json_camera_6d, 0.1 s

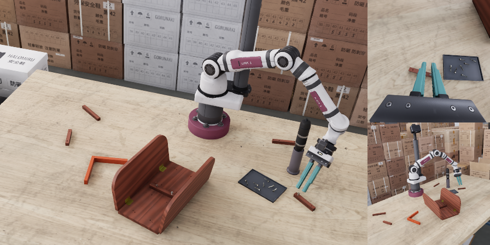R 401 218 1657, -49 87 6, -74 -45 49, 13. Camera 1195, 7 -80 -59
{"arm": {"position": [0.401, 0.218, 1.657], "rotation": [-0.453, -0.197, -0.869, -0.744, -0.453, 0.491], "gripper": 0.013}}

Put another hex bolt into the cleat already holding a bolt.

{"arm": {"position": [0.382, 0.213, 1.664], "rotation": [-0.553, 0.047, -0.832, -0.754, -0.453, 0.476], "gripper": 0.013}}
